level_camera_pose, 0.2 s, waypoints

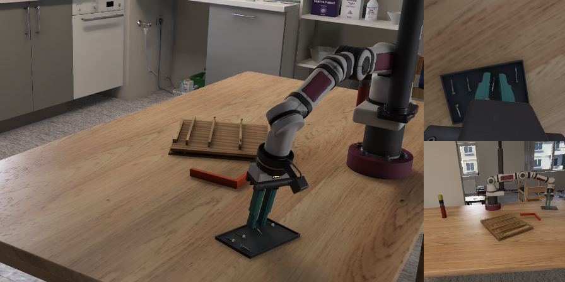R 126 544 1100, -11 97 22, 89 0 45, 13. Camera 567, 2 32 95, 100 -6 0
R531636525489597522589500545013

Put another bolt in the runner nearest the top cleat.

R531634525492598516589500545013
